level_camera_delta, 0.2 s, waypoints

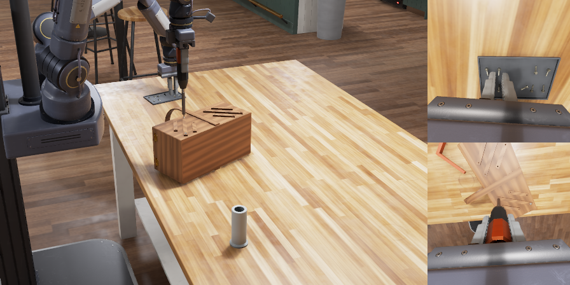R -98 585 1732, 0 100 0, 33 0 -94, 32. L -171 888 2309, 1 100 1, -90 1 -44, 11. Base. Camera 1673, 0 44 90, 100 1 0

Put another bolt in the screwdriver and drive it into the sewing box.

R500506500500500500469 L500508500 B500500500
